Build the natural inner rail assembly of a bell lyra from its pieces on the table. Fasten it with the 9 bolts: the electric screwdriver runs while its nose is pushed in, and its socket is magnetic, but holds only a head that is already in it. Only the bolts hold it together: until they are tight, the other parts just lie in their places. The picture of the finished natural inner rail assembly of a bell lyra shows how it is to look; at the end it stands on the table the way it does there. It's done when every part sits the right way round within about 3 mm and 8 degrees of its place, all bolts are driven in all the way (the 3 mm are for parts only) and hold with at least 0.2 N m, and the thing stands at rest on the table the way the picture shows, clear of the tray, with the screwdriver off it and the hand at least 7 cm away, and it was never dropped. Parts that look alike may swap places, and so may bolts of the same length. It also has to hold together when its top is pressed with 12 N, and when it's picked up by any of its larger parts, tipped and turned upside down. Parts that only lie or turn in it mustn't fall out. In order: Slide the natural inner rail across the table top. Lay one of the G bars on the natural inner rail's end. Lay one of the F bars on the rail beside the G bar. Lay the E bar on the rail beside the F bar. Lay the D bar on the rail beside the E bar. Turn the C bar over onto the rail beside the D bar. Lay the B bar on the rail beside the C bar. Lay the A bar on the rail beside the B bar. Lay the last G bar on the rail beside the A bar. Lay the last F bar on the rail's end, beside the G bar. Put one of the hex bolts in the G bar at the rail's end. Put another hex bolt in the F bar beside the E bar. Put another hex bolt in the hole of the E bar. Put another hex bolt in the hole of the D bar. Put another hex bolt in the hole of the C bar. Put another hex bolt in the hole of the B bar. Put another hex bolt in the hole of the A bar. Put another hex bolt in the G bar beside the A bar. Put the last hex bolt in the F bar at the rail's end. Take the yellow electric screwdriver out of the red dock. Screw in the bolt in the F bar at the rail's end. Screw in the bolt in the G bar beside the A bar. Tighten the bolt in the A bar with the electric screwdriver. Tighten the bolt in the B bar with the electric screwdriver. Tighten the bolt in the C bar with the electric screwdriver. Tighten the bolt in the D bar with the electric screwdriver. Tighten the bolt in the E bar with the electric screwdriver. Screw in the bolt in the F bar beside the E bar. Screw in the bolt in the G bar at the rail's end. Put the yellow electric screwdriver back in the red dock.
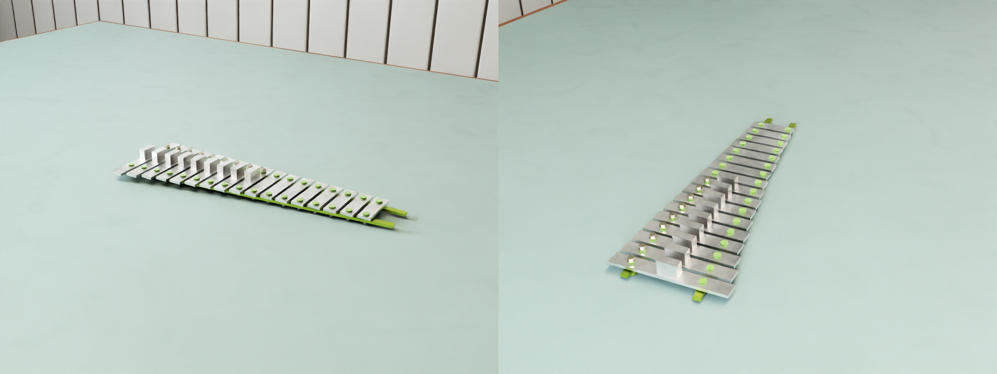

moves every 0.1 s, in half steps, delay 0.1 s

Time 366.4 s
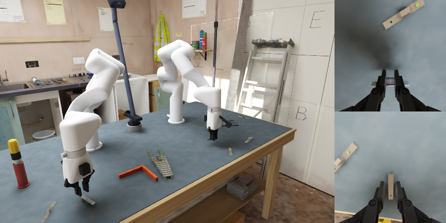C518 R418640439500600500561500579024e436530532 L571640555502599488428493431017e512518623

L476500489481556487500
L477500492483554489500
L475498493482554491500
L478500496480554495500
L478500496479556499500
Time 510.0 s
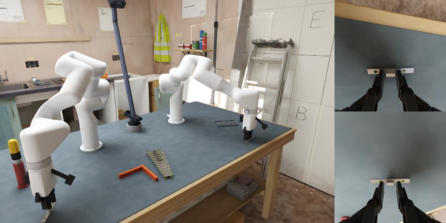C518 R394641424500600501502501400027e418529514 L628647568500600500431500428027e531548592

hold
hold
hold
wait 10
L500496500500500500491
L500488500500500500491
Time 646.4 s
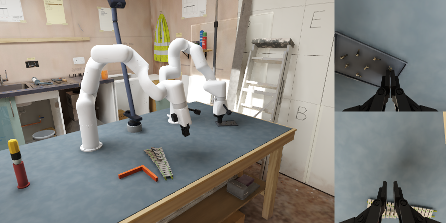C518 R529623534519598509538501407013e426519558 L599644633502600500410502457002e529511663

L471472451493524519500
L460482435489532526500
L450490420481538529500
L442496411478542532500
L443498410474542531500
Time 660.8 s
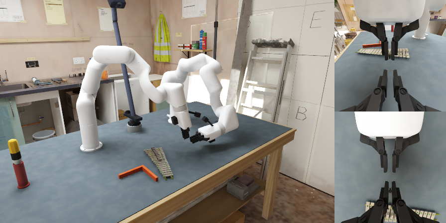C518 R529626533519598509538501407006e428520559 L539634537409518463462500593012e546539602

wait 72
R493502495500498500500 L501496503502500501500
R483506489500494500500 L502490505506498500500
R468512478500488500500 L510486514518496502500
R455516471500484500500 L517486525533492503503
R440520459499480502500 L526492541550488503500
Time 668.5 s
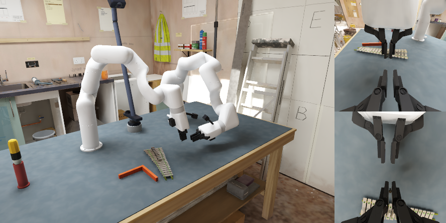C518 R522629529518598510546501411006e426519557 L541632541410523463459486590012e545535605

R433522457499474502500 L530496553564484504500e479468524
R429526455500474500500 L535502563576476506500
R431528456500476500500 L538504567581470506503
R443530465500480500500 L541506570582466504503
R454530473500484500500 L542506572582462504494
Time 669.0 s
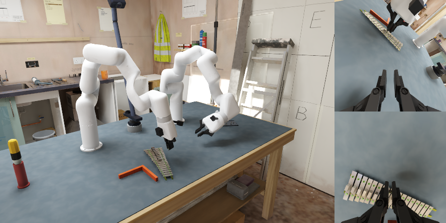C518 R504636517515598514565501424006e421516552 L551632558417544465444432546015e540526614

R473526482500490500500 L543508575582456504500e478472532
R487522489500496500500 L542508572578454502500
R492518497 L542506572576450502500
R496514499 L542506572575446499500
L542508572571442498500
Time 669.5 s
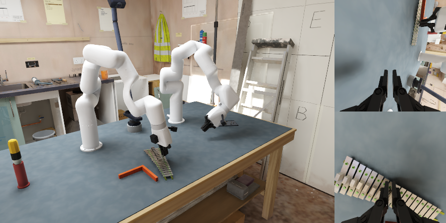C518 R500642515514598515568501427006e423517551 L563634578431567471445426462009e535518624

L542508572567440496500e482480538
L541510570563438495500
R500500500 L541508570561434494500
R500500500500498500500 L544508573560430494500
L541506570554430492500
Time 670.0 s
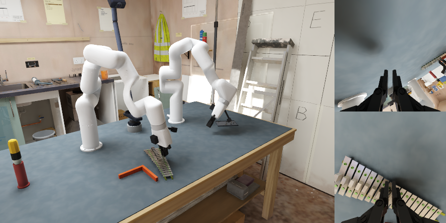C518 R500642515514598515569501427006e423517551 L575637599450584479488470405009e531513637

R500500500 L540506567548430490500
L542508568545430488500e520492616
L541508564541430487500
L545504565538424484500
L547506572536418483500
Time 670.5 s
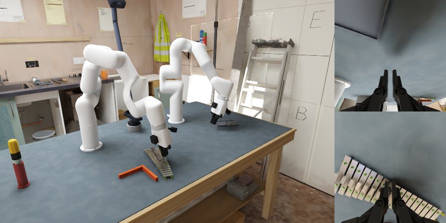C518 R500642515514598515569501428006e423517551 L586638617471595488553506416009e533511663

L544506573534416482500
L541508570528420480500
L540510565522424480500
L532514554516438485500
L525514543511450487500
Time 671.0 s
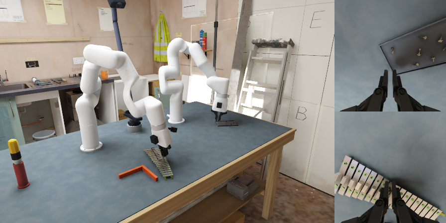C518 R500642515514598515569501428006e423517551 L597641635492600498597507475009e529511666

L515514524508468490500
L508514513505484493500
L502510505501496496500
L503504503501498498500
hold
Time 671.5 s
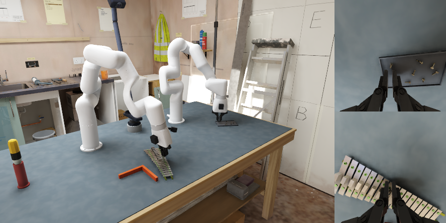C518 R500642515514598515569501428006e423517551 L599644639497600501600503491009e530511663

hold
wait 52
R497502501
hold
R498504499
R500504500
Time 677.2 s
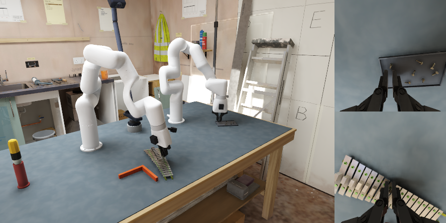C518 R499642515514598515569501428006e423517551 L599644639497600501600503491009e530511662

R500504500
R500504500
hold
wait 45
R500502500
R502502501
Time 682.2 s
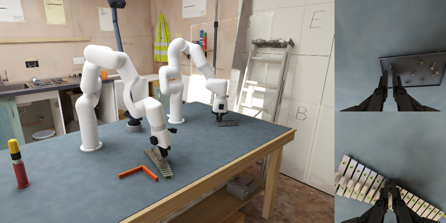C518 R499643515514598515569501428006e423518551 L599644639497600501600503491009e530511662

R502502501
R502502501
R500506500
R500506500
R500504500
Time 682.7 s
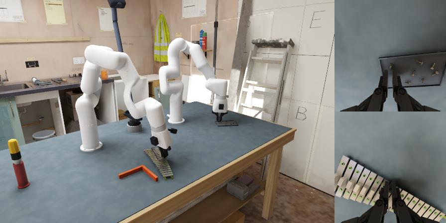C518 R500644515514598515569501428006e425518551 L599644639497600501600503491009e530511662

hold
R500502500
hold
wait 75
L500502500500498500500
L501504498500494500500
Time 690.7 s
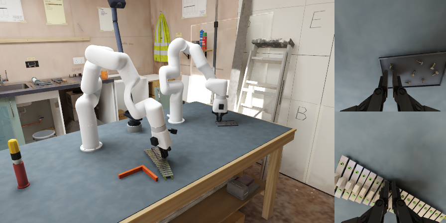C518 R500644515514598515569501428006e425518551 L599644639497600501600503491009e530511662

R500502500500500500515 L501508498500492500500
R500502500500500500504 L503512499500492500500
L502514501500492500500
L500510500
R500498500 L500508500
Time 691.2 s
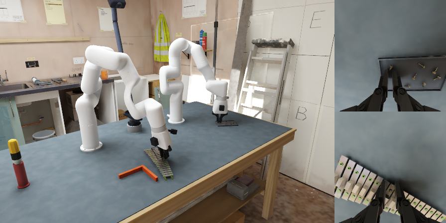C518 R500645515514598515569501428019e425518551 L599647639497600501600503498009e533511657

L501506498
R500498500 L500504500500500500491
R500496500 L500502500
R504490501500502500500
R509482505500504500500
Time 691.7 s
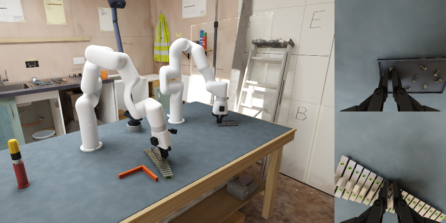C518 R500644515514598515569501427010e424518551 L600648639497600501600503498003e534511656

R521474514500506500503
R532466522500512500500
R544462531499516502500
R561456539500522500500
R567456543500524500500
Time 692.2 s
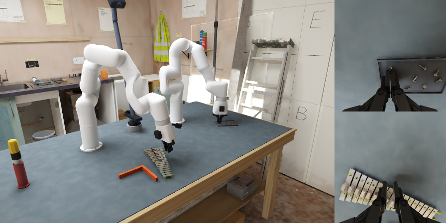C518 R509635521515598513560501420013e422517554 L599648639497600501600503498002e533511656

R570458542500524500500
R564460540500522500500
R553466536500520500500
R543474528500516500500
R529482519500510500500
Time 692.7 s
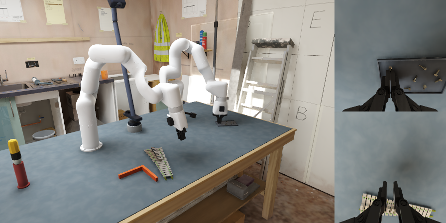C518 R526624532518598509542501409013e425519558 L599648639497600501600503498002e533511656

R517490511501506498500
hold
hold
R501498498500500500500
hold
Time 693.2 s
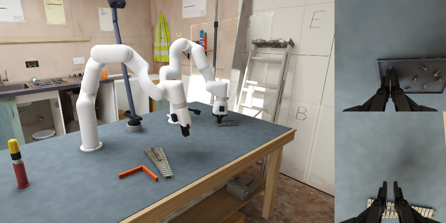C518 R529623534519598509538501408013e426519558 L599648639497600501600503498002e533511656

hold
hold
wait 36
L500500500
L500496500
L498488499
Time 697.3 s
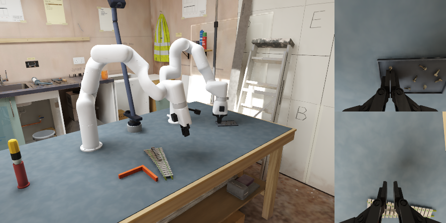C518 R529622533519598509538501408013e426519558 L599648639497600501600503498002e533511656

L499478496500504500500
L500470487499512502500
L501466473499524502500
L498466457497540501500e489502532
L495472437497560503500
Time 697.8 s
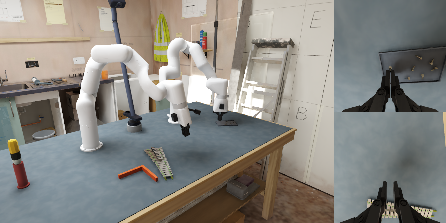C518 R529622533519598509538501408013e426519558 L599640634497600501599503484002e529511666

L495478420495576502500
L495486407495588502500
L495490401493594502500
L496490399493594502500
L495492401491594501500
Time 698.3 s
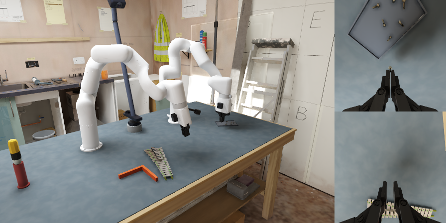C518 R529622533519598509538501408013e426519558 L598636611495600499558502419002e532511655

L495492401491594501500
L496492403489592500500
L492492404489592502500
L486494408485592505500
L475496415481590510500
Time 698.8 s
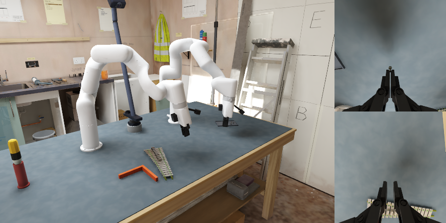C518 R529622533519598509538501408013e426519558 L596634584490599496473494404002e532513636

L462498427475588517500
L448500439469582523500e509512469
L437500445460580528500
L429502449453576530500
L428502453446572532500
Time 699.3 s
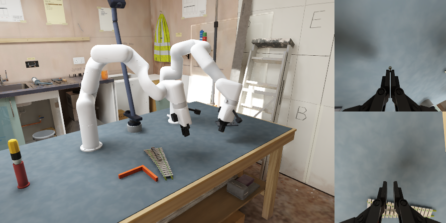C518 R529622533519598509538501408013e426519558 L582633565464592485417461460002e535517627

L425502454441568530500
L426502457436562526500
L424502456429560526500
L428502457425554524500
L426502457420548522500e534536463
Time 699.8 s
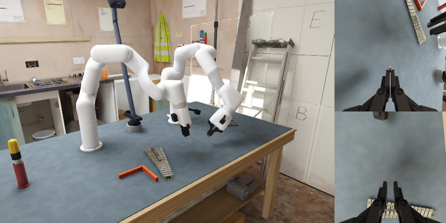C518 R529622533519598509538501408013e426519558 L561634551429564471430443543002e544524618

L426502457419540520500
L426500457420532516500
L434500459427524514500
L437500463439516510500
L441500470457510508500
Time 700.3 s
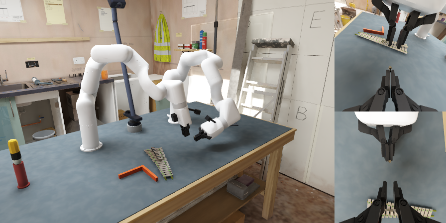C518 R529622533519598509538501408013e426519558 L541634539411527464459486590002e551534610

L453498477475504504500
L463498485489502502500
L476498491
L484500496
L494500498
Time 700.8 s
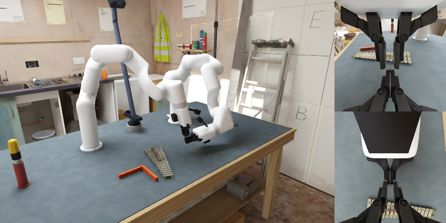C518 R529622533519598509538501408013e426519558 L530634534409518463463500593002e551535608

hold
hold
hold
hold
hold
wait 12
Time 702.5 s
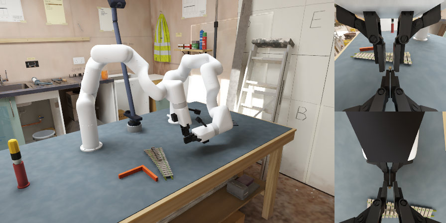C518 R529622533519598509538501408013e426519558 L530634533409518463462500593002e550535608

hold
hold
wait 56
R499504502
R499510502
R499514502
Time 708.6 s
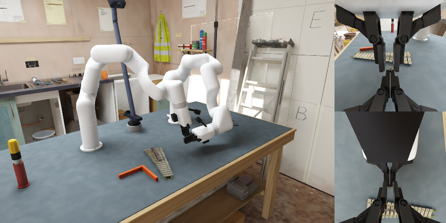C518 R529623533519598509538501408013e426519559 L530634533409518463462500593002e550535608

R500512500e507504509
R502508501
R501508503
hold
hold
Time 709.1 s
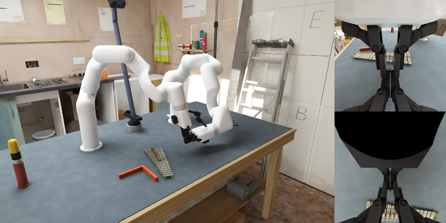C518 R529626534519598509538501408013e428520560 L530634533409518463462500593002e550535608

R500500500500500500487
hold
hold
hold
hold
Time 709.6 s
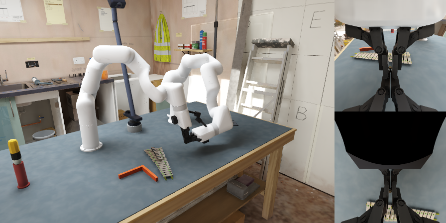C518 R529626534519598509538501408006e428520560 L530634534409519463462500593002e550535608

hold
hold
hold
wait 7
L500500500500500500514
L500500500500500500506
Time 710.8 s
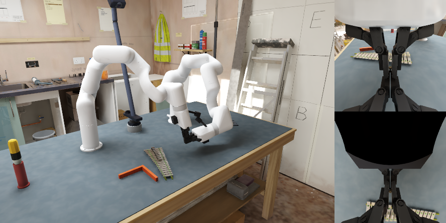C518 R529626534519598509538501408005e428520560 L530634533409519463462500593002e550535608

hold
hold
hold
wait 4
L508500503
L519500507
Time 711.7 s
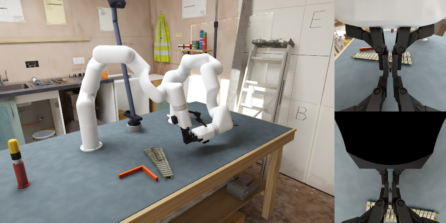C518 R529626534519598509538501408005e428520560 L530633534409518463463500593012e551535608

L534502512
L539504516e511508498
L535504515
L524502509
L511500504
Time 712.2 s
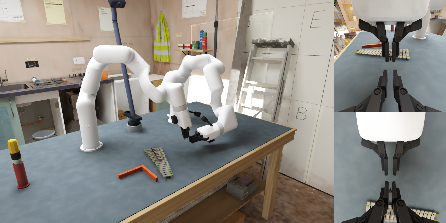C518 R529626534519598509538501408005e428520560 L539634537409519463462500593012e554537608

hold
hold
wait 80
R495502496500498500500 L502496501502498501500
R486504493500496500500 L503492503504498499500
R469510485500490500500 L512488515511498498500
